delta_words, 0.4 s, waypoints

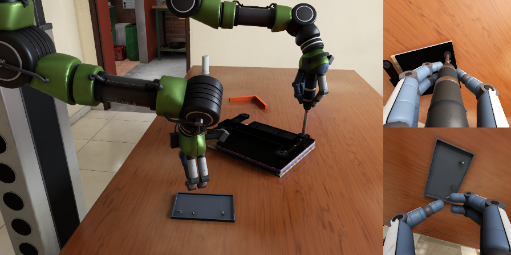R -7 430 615, 0 100 -1, 32 -1 -95, 10, tips 0 -14 130, 12 13 131, -12 13 131. L 348 340 910, -1 100 -1, 48 0 -88, 19, tips 0 21 145, 12 -16 146, -12 -15 145. Base. Camera 511, -1 42 91, 100 2 0

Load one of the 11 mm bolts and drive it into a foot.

R right 0 open 1t500500500i500500500m500500500 L left 1 up 1 near 3 tipaway 0 close 15t500468483i500526488m500522490 B500500500
